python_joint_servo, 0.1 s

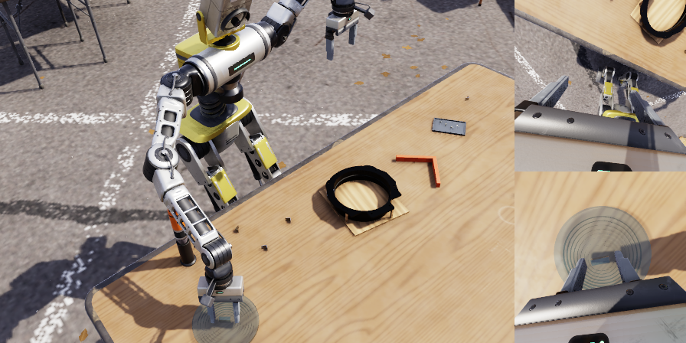R joints 82 54 -108 45 -87 58 44, 539 -560 31, 17 -20 -97, -77 -64 -1, 52. L joints -12 129 41 117 -45 92 -134, 316 251 364, 0 -1 -100, 0 -100 1, 110. Torso joints 366. Base. Camera 1128 -946 1188, -53 50 -68, 74 67 -8
right.servo_j([1.430, 0.936, -1.877, 0.779, -1.519, 1.020, 0.775])
right.gripper.move(0.052)
left.servo_j([-0.203, 2.249, 0.709, 2.033, -0.790, 1.602, -2.347])
left.gripper.move(0.110)
torso.move(0.366)
base.move(0.000, 0.000, 0.000)

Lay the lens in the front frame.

right.gripper.move(0.012)
left.servo_j([-0.203, 2.248, 0.709, 2.034, -0.791, 1.602, -2.348])
